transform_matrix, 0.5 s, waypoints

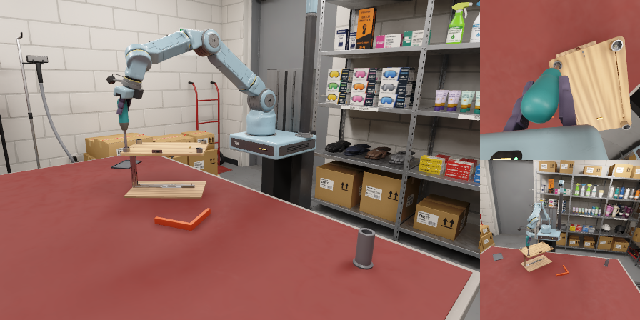R 744 -50 329, 22 -25 -94, -77 -63 -1, 34. Base. Camera 1227 1086 450, -66 -70 -26, -73 68 1
matrix: 0.593 -0.773 0.223 0.744 -0.732 -0.634 -0.251 -0.050 0.336 -0.014 -0.942 0.329; gripper: 0.034
base: 0.000 0.000 0.000

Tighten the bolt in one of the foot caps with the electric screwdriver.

matrix: 0.595 -0.774 0.218 0.745 -0.725 -0.634 -0.269 -0.047 0.346 0.002 -0.938 0.329; gripper: 0.000
